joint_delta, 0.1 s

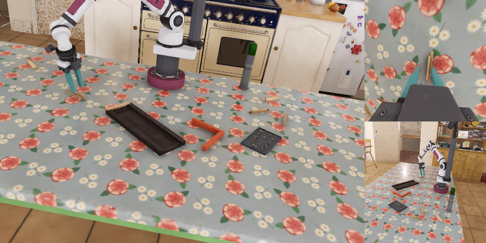R joints 46 51 87 -25 67 -128, 262 -310 37, -24 9 -97, 90 -35 -26, 31. Camera 1395 191 644, -86 -6 -51, -13 98 12

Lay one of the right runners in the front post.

R510475553545410511500
